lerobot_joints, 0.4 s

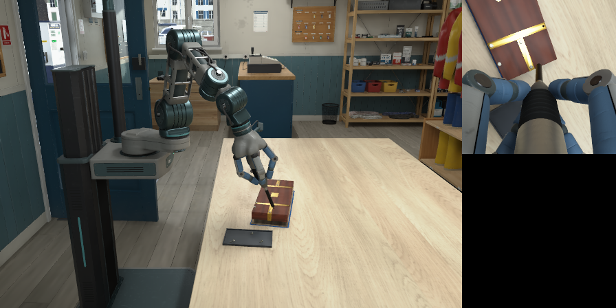R joints 25 31 16 115 -22 38 36, 511 -329 932, 33 4 -94, 22 -97 4, 23, tips 0 -26 155, 28 0 156, 0 16 156, -15 0 156. Torso joints 578. Base. Camera 430 -1495 1374, -1 95 -30, 100 1 -1
{"j1.pos": 25.3, "j2.pos": 31.0, "j3.pos": 15.5, "j4.pos": 114.9, "j5.pos": -22.4, "j6.pos": 38.2, "j7.pos": 36.4, "grip.pos": 14, "thumb_x.pos": 0.0, "thumb_y.pos": -26.0, "thumb_z.pos": 155.0, "index_x.pos": 27.7, "index_y.pos": 0.0, "index_z.pos": 155.7, "middle_x.pos": 0.0, "middle_y.pos": 16.1, "middle_z.pos": 156.0, "ring_x.pos": -14.9, "ring_y.pos": 0.0, "ring_z.pos": 156.1, "t1.pos": 578.3, "forward.pos": 0.0, "left.pos": 0.0, "turn_left.pos": 0.0}

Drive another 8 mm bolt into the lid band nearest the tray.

{"j1.pos": 14.9, "j2.pos": 17.9, "j3.pos": 25.7, "j4.pos": 93.2, "j5.pos": 0.9, "j6.pos": 58.0, "j7.pos": 40.2, "grip.pos": 5, "thumb_x.pos": -1.0, "thumb_y.pos": 0.0, "thumb_z.pos": 141.0, "index_x.pos": -9.3, "index_y.pos": -9.0, "index_z.pos": 131.7, "middle_x.pos": -7.0, "middle_y.pos": -12.9, "middle_z.pos": 137.0, "ring_x.pos": 21.1, "ring_y.pos": -10.0, "ring_z.pos": 129.1, "t1.pos": 578.4, "forward.pos": 0.0, "left.pos": 0.0, "turn_left.pos": 0.0}
